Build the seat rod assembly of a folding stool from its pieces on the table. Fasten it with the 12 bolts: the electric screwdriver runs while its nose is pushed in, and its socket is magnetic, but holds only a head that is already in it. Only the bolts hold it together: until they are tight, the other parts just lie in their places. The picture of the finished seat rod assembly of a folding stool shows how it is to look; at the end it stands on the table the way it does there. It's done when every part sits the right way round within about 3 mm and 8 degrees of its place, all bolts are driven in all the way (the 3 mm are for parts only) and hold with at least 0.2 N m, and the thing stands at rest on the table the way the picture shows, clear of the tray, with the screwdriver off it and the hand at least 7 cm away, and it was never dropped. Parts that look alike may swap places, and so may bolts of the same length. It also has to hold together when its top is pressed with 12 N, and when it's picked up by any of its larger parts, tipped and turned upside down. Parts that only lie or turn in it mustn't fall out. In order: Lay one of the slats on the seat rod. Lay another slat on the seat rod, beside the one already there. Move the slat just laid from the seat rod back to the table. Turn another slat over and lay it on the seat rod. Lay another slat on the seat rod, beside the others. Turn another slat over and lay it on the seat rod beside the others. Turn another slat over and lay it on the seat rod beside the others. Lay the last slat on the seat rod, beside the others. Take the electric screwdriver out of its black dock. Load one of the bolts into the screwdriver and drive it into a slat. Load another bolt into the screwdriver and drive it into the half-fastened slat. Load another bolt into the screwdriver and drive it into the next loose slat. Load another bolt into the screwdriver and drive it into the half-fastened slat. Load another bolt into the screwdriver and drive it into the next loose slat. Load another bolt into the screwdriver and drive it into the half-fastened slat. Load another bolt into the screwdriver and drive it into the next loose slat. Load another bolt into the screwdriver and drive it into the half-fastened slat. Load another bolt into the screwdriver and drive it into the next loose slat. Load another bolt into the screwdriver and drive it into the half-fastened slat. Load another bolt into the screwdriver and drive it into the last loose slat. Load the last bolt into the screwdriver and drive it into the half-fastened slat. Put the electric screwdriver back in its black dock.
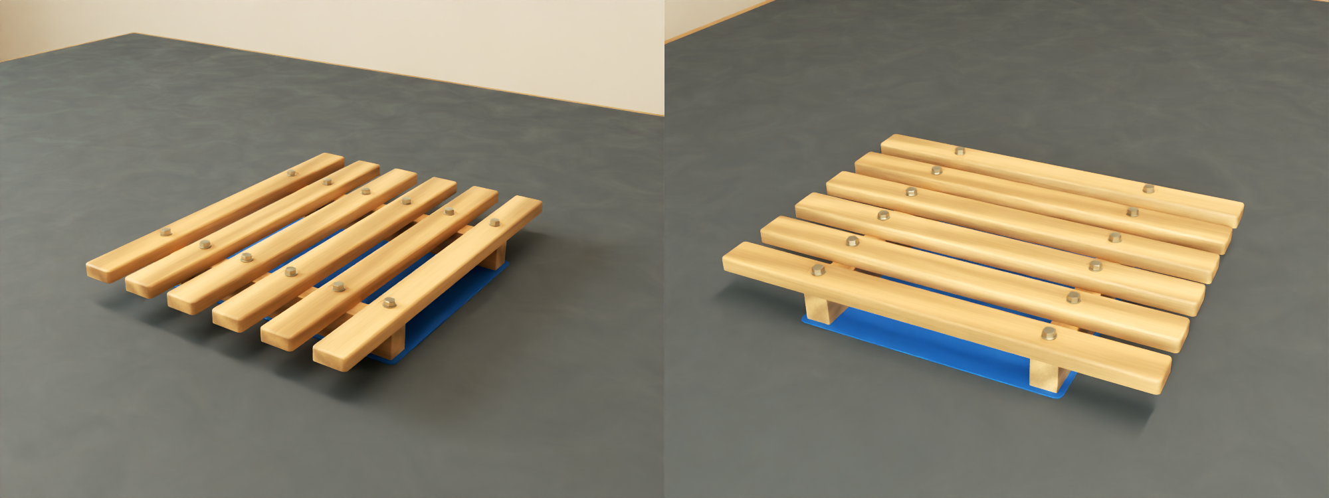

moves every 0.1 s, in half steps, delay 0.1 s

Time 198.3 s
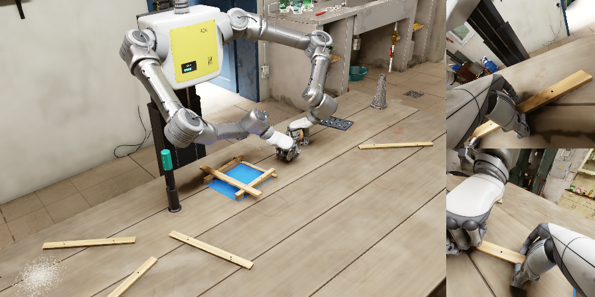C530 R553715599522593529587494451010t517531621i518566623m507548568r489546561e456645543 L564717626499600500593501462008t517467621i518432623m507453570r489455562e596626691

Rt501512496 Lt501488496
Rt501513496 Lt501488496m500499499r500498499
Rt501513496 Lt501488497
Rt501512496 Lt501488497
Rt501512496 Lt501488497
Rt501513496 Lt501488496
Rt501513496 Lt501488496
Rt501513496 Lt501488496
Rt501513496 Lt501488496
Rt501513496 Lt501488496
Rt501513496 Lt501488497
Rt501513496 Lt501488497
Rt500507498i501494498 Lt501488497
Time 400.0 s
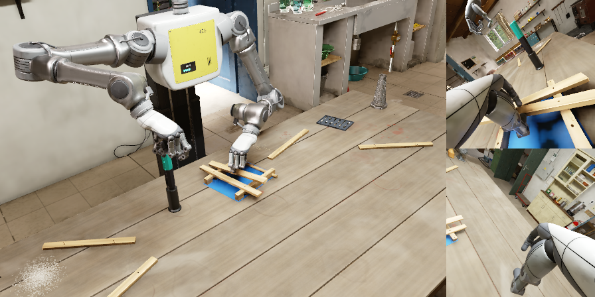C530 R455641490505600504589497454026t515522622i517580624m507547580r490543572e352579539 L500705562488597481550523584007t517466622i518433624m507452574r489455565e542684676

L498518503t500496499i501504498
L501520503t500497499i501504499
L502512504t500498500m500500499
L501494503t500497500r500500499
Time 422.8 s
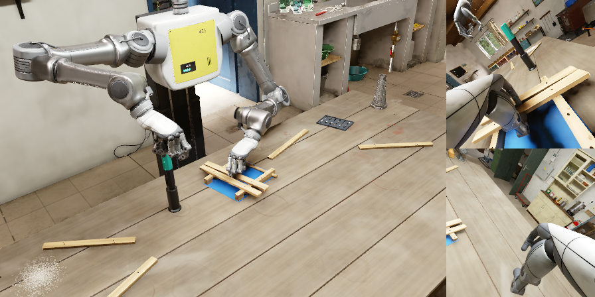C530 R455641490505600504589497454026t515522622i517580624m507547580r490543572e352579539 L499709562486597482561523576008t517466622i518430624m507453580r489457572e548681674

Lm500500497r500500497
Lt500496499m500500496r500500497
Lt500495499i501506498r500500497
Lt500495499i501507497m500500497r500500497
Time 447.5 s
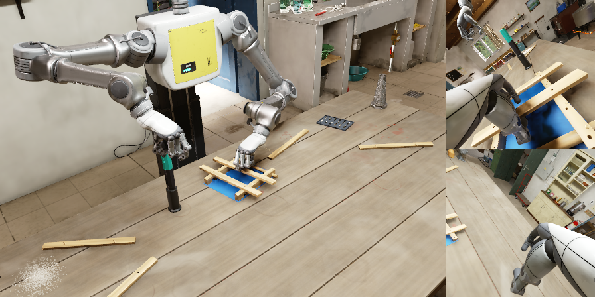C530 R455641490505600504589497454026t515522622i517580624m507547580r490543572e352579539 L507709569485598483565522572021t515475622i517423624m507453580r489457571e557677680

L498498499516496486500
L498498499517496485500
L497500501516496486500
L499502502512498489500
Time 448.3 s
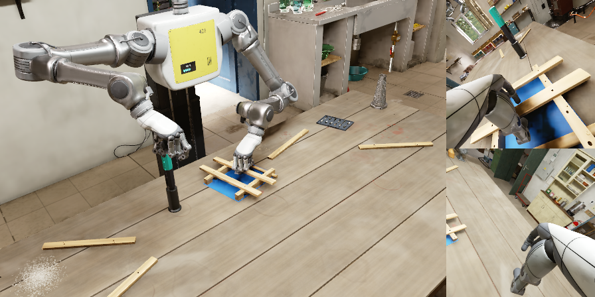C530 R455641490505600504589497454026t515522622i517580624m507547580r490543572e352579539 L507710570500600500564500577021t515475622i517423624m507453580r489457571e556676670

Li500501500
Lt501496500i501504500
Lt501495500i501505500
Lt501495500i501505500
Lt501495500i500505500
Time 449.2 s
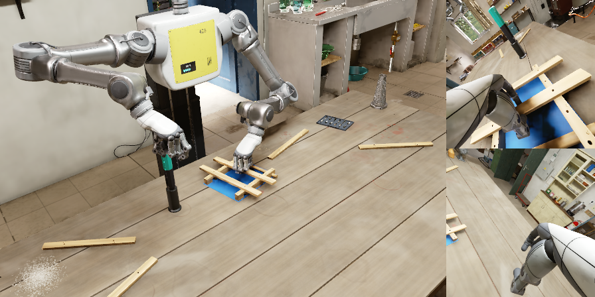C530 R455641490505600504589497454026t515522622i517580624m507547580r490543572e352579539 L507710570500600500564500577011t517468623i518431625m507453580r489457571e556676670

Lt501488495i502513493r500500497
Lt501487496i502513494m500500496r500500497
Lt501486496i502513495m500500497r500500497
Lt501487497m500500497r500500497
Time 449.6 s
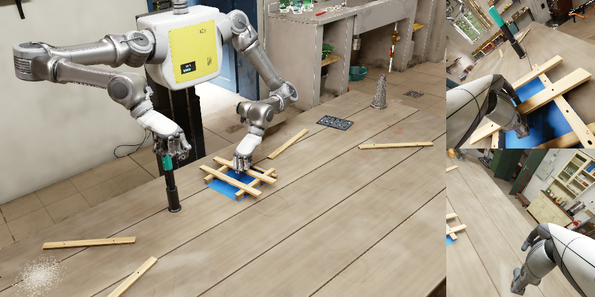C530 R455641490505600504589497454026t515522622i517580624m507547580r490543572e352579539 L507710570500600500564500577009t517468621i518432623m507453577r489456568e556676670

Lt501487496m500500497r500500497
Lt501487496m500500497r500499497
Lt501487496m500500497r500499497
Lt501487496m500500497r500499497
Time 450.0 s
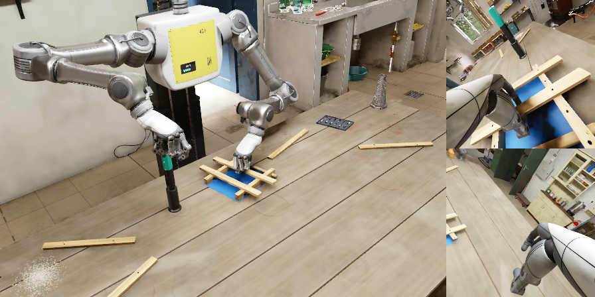C530 R455641490505600504589497454026t515522622i517580624m507547580r490543572e352579539 L507710570500600500564500577009t517467622i518432624m507453573r489456564e556676670

Lt501487496m500500497r500499497
Lt501487496m500500497
Lt501487496m500499498r500499498
Lt501487496m500499498r500499499
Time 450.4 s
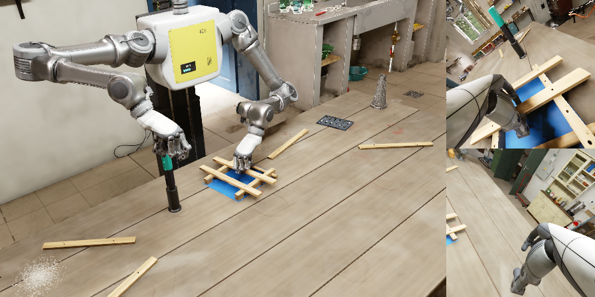C530 R455641490505600504589497454026t515522622i517580624m507547580r490543572e352579539 L507710570500600500564500577009t517467622i518432624m507452569r489455561e556676670

Lt501487496
Lt501487496i503514494r500499500
Lt501487496
Lt501487496
Lt501487496
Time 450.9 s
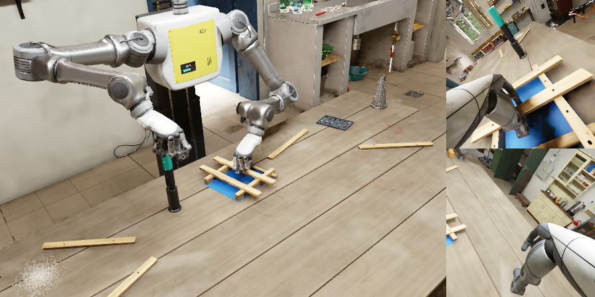C530 R455641490505600504589497454026t515522622i517580624m507547580r490543572e352579539 L507710570500600500564500577009t517467622i519432624m507452567r489453560e556676670

Lt501487496
Lt501487496
Lt501487496
Lt501487496
Lt501487496
Lt501487496
Lt501487496
Lt501487496
Lt501487496
Lt501487496
Lt501487496
Lt501487496
Lt501487496
Lt501487496
Lt501487496
Lt501487496
Lt501487496
Lt501487496
Lt501487496
Lt501487496
Lt501487496
hold
hold
Lt502487496
Lt502487496
Lt502487496
Lt502487496
Lt502487496
Lt502487496
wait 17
L501494503
L500484504
L498470503
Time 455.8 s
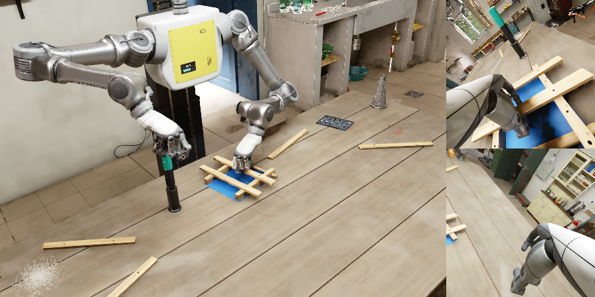C530 R455641490505600504589497454026t515522622i517580624m507547580r490543572e352579539 L507709570500600500564500577009t517467622i519432624m507452567r489453560e556676670

L497450501
L491440492501500498500
L473450471506500494500e489486429
L457468453512502489500
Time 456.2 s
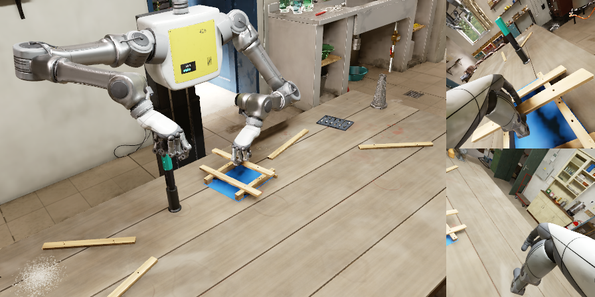C530 R455641490505600504589497454026t515522622i517580624m507547580r490543572e352579539 L506700569500600500564500577009t517467622i519432624m507452567r489453560e558673666

L446486444516504486500
L441496440516504486500
L441500440514502485500
L445504448511502486500t503487497
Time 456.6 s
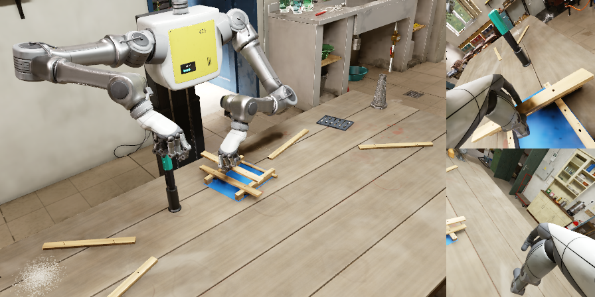C530 R455641490505600504589497454026t515522622i517580624m507547580r490543572e352579539 L495697557509599511565486574009t517467622i519432624m507452567r489453560e551669644

L458516461508502491500t503487497
L473526475505502496500t503487496
L488526490501500498500t503487496
L496520500498500499500t503487496
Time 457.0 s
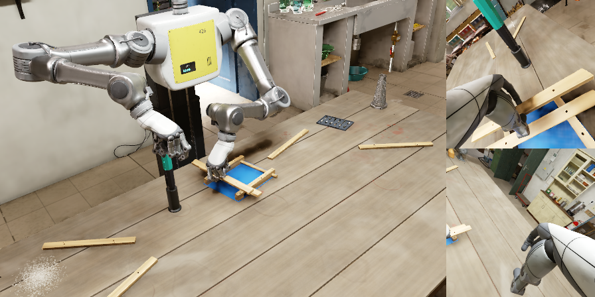C530 R455641490505600504589497454026t515522622i517580624m507547580r490543572e352579539 L486701548517597519565474572009t517467622i519432624m507452567r489453560e541665629

L499510502t503487496
Lt503487496
Lt504487496
Lt504487496
Lt504487496
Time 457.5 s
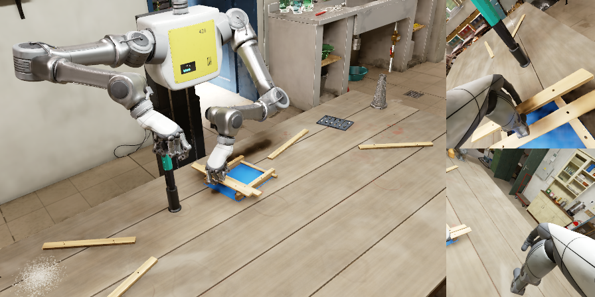C530 R455641490505600504589497454026t515522622i517580624m507547580r490543572e352579539 L486704547517597519565475572009t517467622i519432624m507452567r489453560e540665630

Lt504487496
Lt504487496
Lt504487496
Lt504487496i501513494
Lt504487496
Lt504487496
Lt504487496
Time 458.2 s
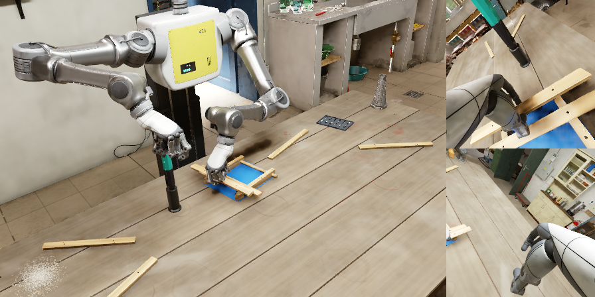C530 R455641490505600504589497454026t515522622i517580624m507547580r490543572e352579539 L486704547517597519565475572009t517467622i518432624m507452567r489453560e540665630

Lt504487496
Lt504487496
Lt504487496
Lt504487496
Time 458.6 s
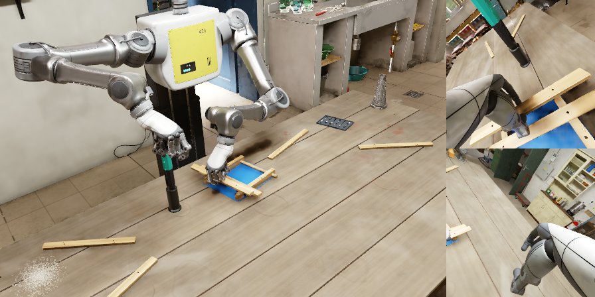C530 R455641490505600504589497454026t515522622i517580624m507547580r490543572e352579539 L486704547517597519565475572009t517467622i518432624m507452567r489453560e540665630

Lt504487496
Lt504487496
Lt504487496
Lt504487496
Lt504487496
Lt504487496
Lt504487496
Lt504487496
Lt504487496
Lt504487496
Lt504487496
Lt503487496
Lt503487496
Lt503487496
Lt503487496
Lt503487496
Lt503487496
Lt503487496
Lt503487496
Lt503487496
Lt503487496
Lt503487496
Lt503487496
Lt503487496
Lt503487496
Lt503487496
Lt503487496
Lt503487496
Lt503487496
Lt503487496
Lt503487496
Lt503487496
Lt503487496
Lt503487496
Lt503487496
Lt503487496
Lt503487496
Lt503487496
Lt503487496
Lt503487496
Lt503487496
Lt503487496
Lt503487496
Lt503487496
Lt503487496
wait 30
L501508503
L502520504502500501500
L502524504
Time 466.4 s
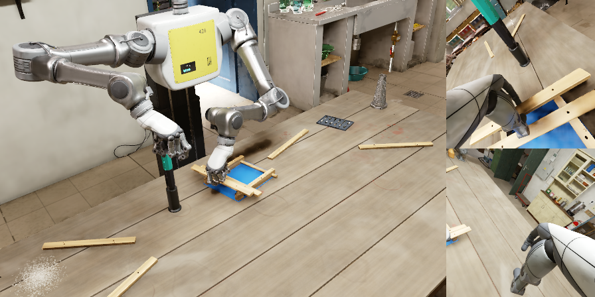C530 R455641490505600504589497454026t515522622i517580624m507547580r490543572e352579539 L486705547517597519565475572009t517467622i518432624m507452567r489453560e540666630

L502520501502502501500
L500512500
L499506502
L501504503
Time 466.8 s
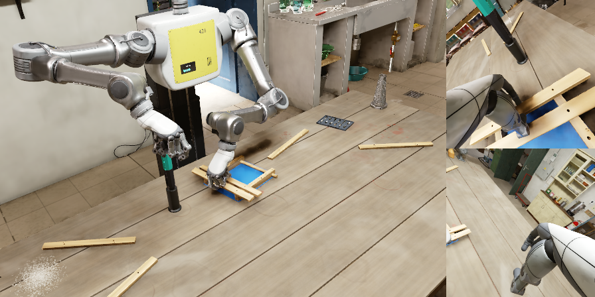C530 R455641490505600504589497454026t515522622i517580624m507547580r490543572e352579539 L486709547517597520566474571009t517467622i518432624m507452567r489453560e540666630

L501502503
hold
L501498503
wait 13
L501498503
hold
Lt502487496
hold
Lt502487496
Lt502487496
Lt502487496
Lt502487496
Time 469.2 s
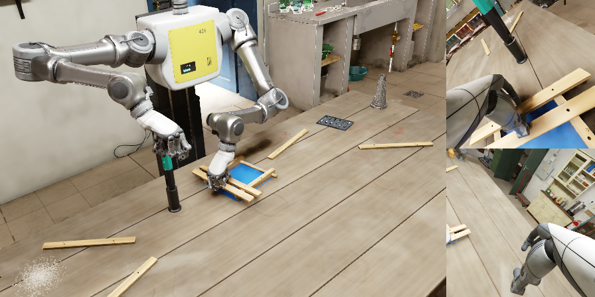C530 R455641490505600504589497454026t515522622i517580624m507547580r490543572e352579539 L486710547517597520566474571009t517467622i518432624m507452567r489453560e539667631

Lt502487496
Lt502487496
Lt502487496
Lt502487496
Lt502487496
Lt502487496
Lt502487496
Lt502487496
Lt502487496
Lt502487496
Lt502487496
Lt502487496
Lt502487496
Lt502487496
Lt502487496
Lt501487496
Lt501487496
Lt501487496
Lt501487496
Lt501487496
Lt501487496
Lt501487496
Lt501487496
Lt501487496
Lt501487496
Lt501487496
Lt501487496
Lt501487496
Lt501487496
Lt501487496
Lt501487496
Lt501487496
Lt501487496
Lt501487496
Lt501487496
Lt501487496
Lt501487496
Lt501487496
Lt501487496i503514494
Lt501487496
Lt501487496
Lt501487496
Lt501487496
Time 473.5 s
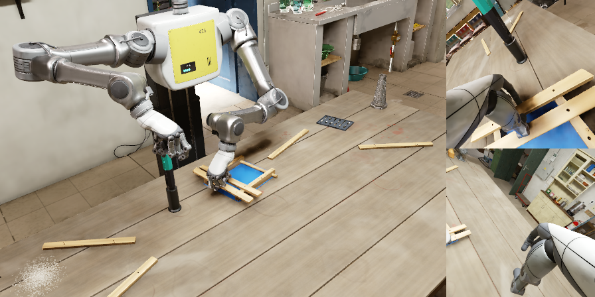C530 R455641490505600504589497454026t515522622i517580624m507547580r490543572e352579539 L486710547517597520566474571009t517467622i519432624m507452567r489453560e539667631

Lt501487496
Lt501487496
Lt501487496
Lt501487496
Lt501487496
Lt501487496
Lt501487496
Lt501487496
Lt501487496
Lt501487496
Lt501487496
hold
Lt502487496
Lt502487496
Lt502487496
Lt502487496
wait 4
Lt502491498i501510496
Lt500497499i500503499
Lt500501500i500499500
hold
Lt500501500
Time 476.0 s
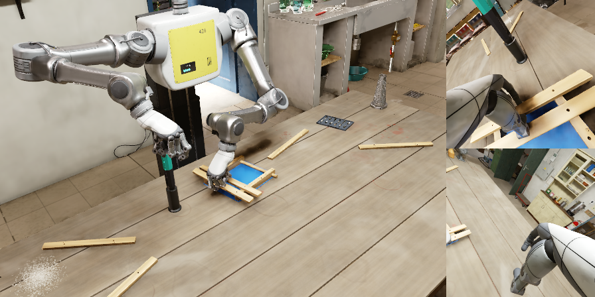C530 R455641490505600504589497454026t515522622i517580624m507547580r490543572e352579539 L486710547517597520566474571011t517468622i519430624m507452567r489453560e539667631

Li500499500
Lt500503500i500498500
Li500497499
Li500498500
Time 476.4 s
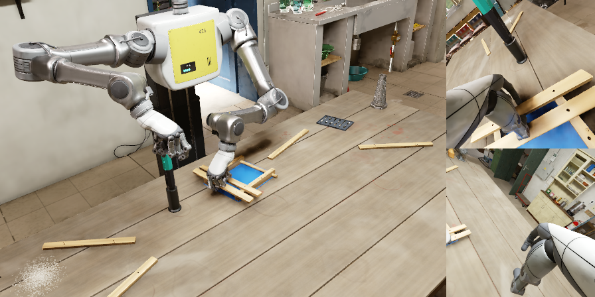C530 R455641490505600504589497454026t515522622i517580624m507547580r490543572e352579539 L486710547517597520566474571014t516470622i519429624m507452567r489453560e539667631

Lt500500499i499499500m500501504r500502504
Lt500499500m500502507r500501505
Lm500502508r500501506
Lt500500501m499501507r500501506
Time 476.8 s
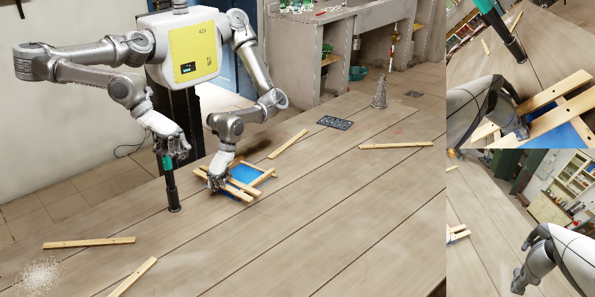C530 R455641490505600504589497454026t515522622i517580624m507547580r490543572e352579539 L486710547517597520566474571015t516471622i518427624m507453572r489455564e539667631

L501496503m499499506r500501505
L501494503r500502504
L501494503
L498494503
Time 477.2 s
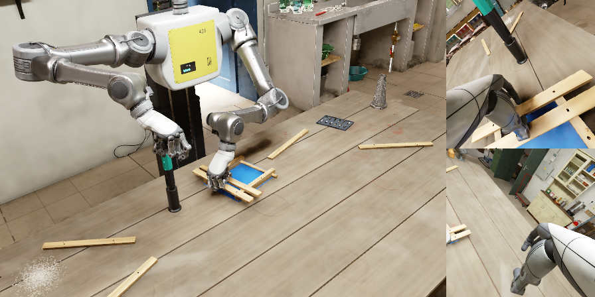C530 R455641490505600504589497454026t515522622i517580624m507547580r490543572e352579539 L486709547517597520566474571015t516471623i518427624m506453579r489456570e540666631

Lr500500501
L501496503
Lm500500501
hold
hold
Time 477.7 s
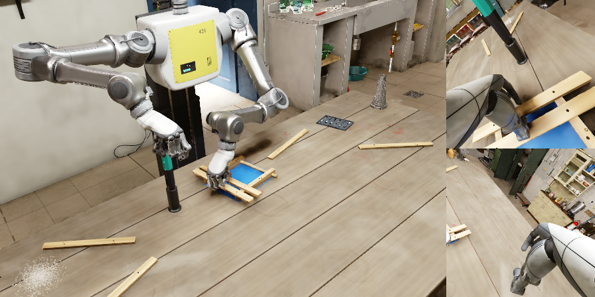C530 R455641490505600504589497454026t515522622i517580624m507547580r490543572e352579539 L486709547517597520565474571015t516471623i518427624m506453580r489457571e540666631

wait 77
L501498503499498502500
L501498506498498503500
L501502506
L500504504
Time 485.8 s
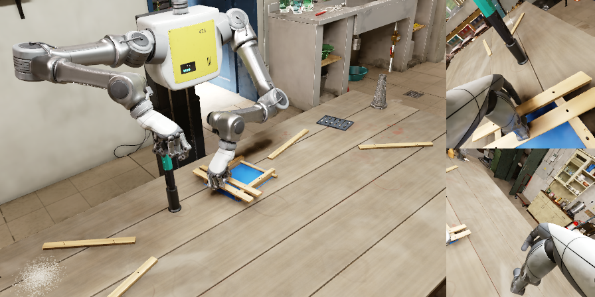C530 R455641490505600504589497454026t515522622i517580624m507547580r490543572e352579539 L486709548515597519565476572015t516471623i518427624m506453580r489457571e540667631

hold
L499500502
Lt501498500i500502500
Lt501495500i500505500
Lt501494500i500505500
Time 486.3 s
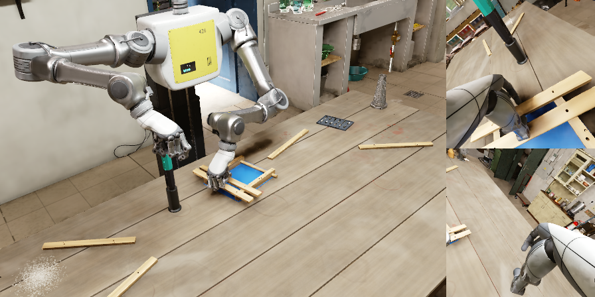C530 R455641490505600504589497454026t515522622i517580624m507547580r490543572e352579539 L486710548515597519565476572015t516471623i518427624m506453580r489457571e540667632

Lt501494500i500506500
Lt500498499i500503499
Lt500496498i501506497m500500498r500500498
Lt500493497i501508496m500500496r500500497
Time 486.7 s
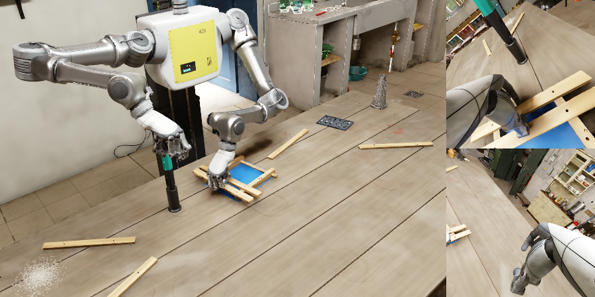C530 R455641490505600504589497454026t515522622i517580624m507547580r490543572e352579539 L486710548515597519565476572010t517467623i518430625m506453580r489457571e540667632

Lt500493498r500500497
Lt500492498m500500497r500500497
Lt500495499i500504499m500500497r500500497
Lt500495499i501504499m500500497r500500497
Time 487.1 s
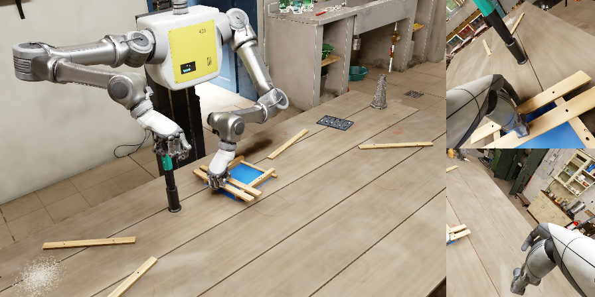C530 R455641490505600504589497454026t515522622i517580624m507547580r490543572e352579539 L486710548515597519565476572008t517467622i518432623m507453576r489457568e540667632

Lt500495499m500500497r500499497
Lt500495499m500500497
Lt500495499
Lt500495499r500499499
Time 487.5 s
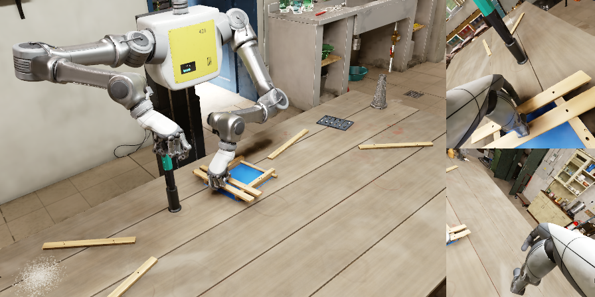C530 R455641490505600504589497454026t515522622i517580624m507547580r490543572e352579539 L486710548515597519565476572008t517467622i518432624m507453572r489456564e540667632

Lt500495499
hold
Lt500494498i500506498m500499499
Lt500493498m500499498r500499498
Lt500493498
Lt500493498m500500498r500499498
Lt500493498
Lt500493498r500500499
Lt500493498m500499499
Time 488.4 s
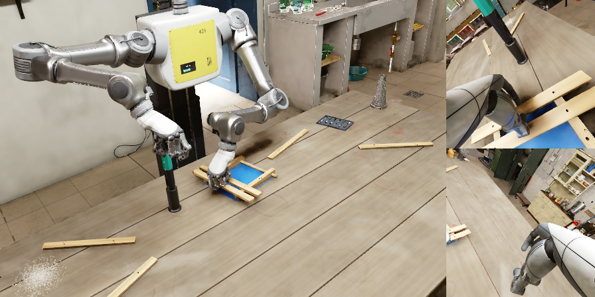C530 R455641490505600504589497454026t515522622i517580624m507547580r490543572e352579539 L486710548515597519565476572009t517467622i518432624m507452568r489454561e540667632

Lt500493498i501506497
Lt500493498
Lt500493498
Lt500493498i501506498
Lt500493498
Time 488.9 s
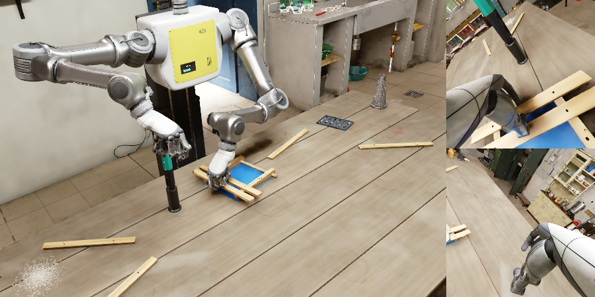C530 R455641490505600504589497454026t515522622i517580624m507547580r490543572e352579539 L486710548515597519565476572009t517467622i518432623m507451568r489454561e540667632

Lt500493498
Lt500493498
Lt500493498
Lt500493498
Lt500493498
Lt500493498
Lt500493498
Lt500493498
Lt500493498
Lt500493498
Lt500493498
Lt500493498
Lt500493498
Lt500493498
Lt500493498
Lt500493498
Lt500493498
Lt500493498
Lt500493498
Lt500493498
Lt500493498
Lt500493498
Lt500493498
Lt500493498
Lt499493498
Lt499493498
Lt499493498
Lt499493498
Lt499493498
Lt499493498
Lt499493498
Lt499493498
Lt499493498
Lt499493498
Lt499493498
Lt499493498
Lt499493498
Lt499493498
Lt499493498
Lt499493498
Lt499493498
Lt499493498
Lt499493498
Lt499493498
Lt499493498
Lt499493498
Lt499493498
Lt499493498
Lt499493498
Lt499493498
Lt499493498
Lt499493498
Lt499493498
Lt499493498
Lt499493498
Lt499493498
Lt499493498
Lt499493498
Lt499493498
Lt499493498
Lt499493498
Lt499493498
Lt499493498
Lt499493498
Lt499493498
Lt499495499i501504499
Lt500499500i500501500
Lt500501500i500499500
hold
Lt500501500i500499500
Lt500501500i500499500
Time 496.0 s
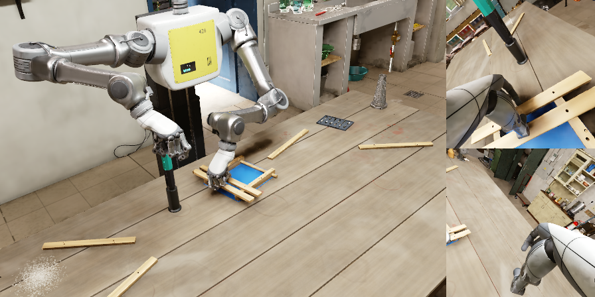C530 R455641490505600504589497454026t515522622i517580624m507547580r490543572e352579539 L486710548515597519565476572011t517468622i518430624m507451568r489454561e540667632

Lt499503500i499497500
hold
Li500498500m500500501r500500501
Lm500501505r500502505
Lm500501506r500503507
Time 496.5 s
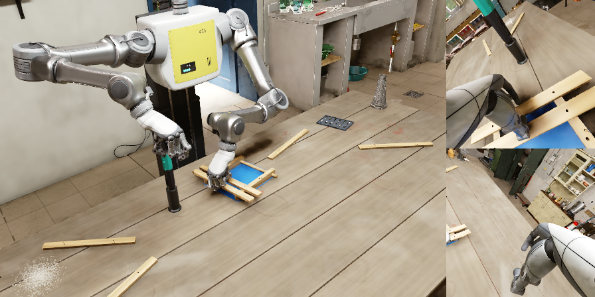C530 R455641490505600504589497454026t515522622i517580624m507547580r490543572e352579539 L486710548515597519565476572015t516471622i518428624m507451568r489454561e540667632

Lm500500506r500502507
Lm500500506r500501505
L501496503m500501506r500500504
hold
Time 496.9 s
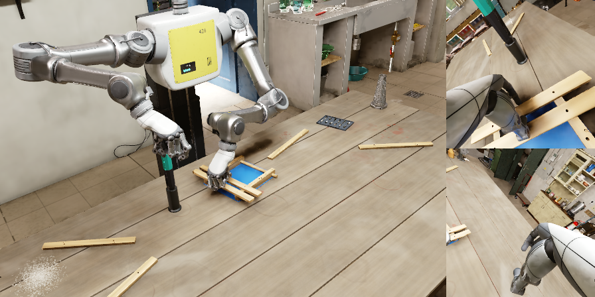C530 R455641490505600504589497454026t515522622i517580624m507547580r490543572e352579539 L486710548515597519565476572015t516471622i518428624m507452575r489457569e540667632

L501494503m500500502
L501492503m500500501
hold
hold
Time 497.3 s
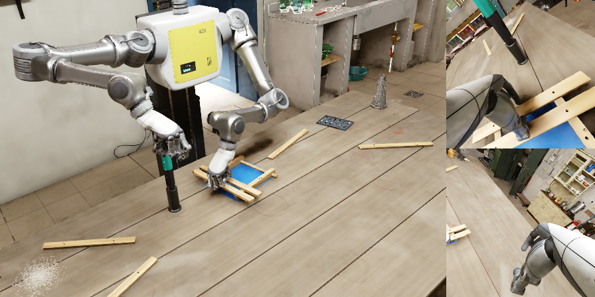C530 R455641490505600504589497454026t515522622i517580624m507547580r490543572e352579539 L486709548515597519565476572015t516471622i518427624m507453580r489457571e540667632

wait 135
L499486502
L501468503t500501500i500499500
L512448510499496502500t499504500i499496500
L529432518497492501500t499505500i499495500
